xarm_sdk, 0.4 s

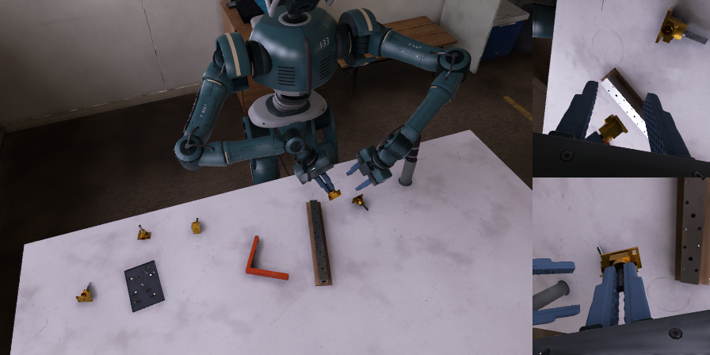R 391 -17 144, 26 46 -85, -9 -86 -50, 7. L 387 77 139, -34 -38 -86, 88 20 -43, 46. Base. Camera 1199 -412 1123, -67 16 -72, 29 96 -5
right.set_servo_cartesian([391.3, -16.8, 144.1, -149.5, -10.3, -12.2])
right.set_gripper_position(55)
left.set_servo_cartesian([387.2, 77.1, 139.3, -153.2, 15.3, 110.5])
left.set_gripper_position(357)
base.move(0.0, 0.0, 0.0)

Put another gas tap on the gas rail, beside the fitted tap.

right.set_servo_cartesian([421.6, -38.5, 132.3, -159.4, 4.6, -41.9])
right.set_gripper_position(0)
left.set_servo_cartesian([385.2, 89.6, 110.2, -160.3, -2.0, 140.8])
base.move(0.1, 0.1, 0.0)
